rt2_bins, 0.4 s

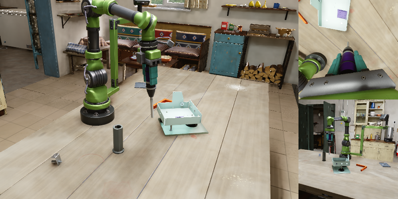R 317 -76 1044, 8 5 -100, 82 -57 4, 37. Camera 668 -895 1361, -36 84 -41, 91 41 4

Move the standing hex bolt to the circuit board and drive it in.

0 145 169 122 139 131 33 181
